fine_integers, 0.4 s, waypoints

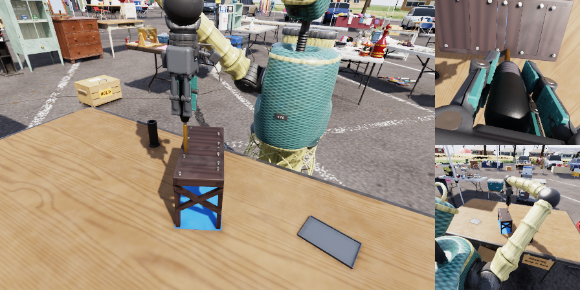R 768 -157 326, 1 -1 -100, 97 24 0, 33. Base. Camera 1244 162 564, -77 -36 -53, -45 89 5
76765,-15729,32580,19326,24656,-30,3305,0,0,0

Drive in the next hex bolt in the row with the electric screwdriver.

76901,-15659,34151,19357,24665,-63,2330,0,11,0
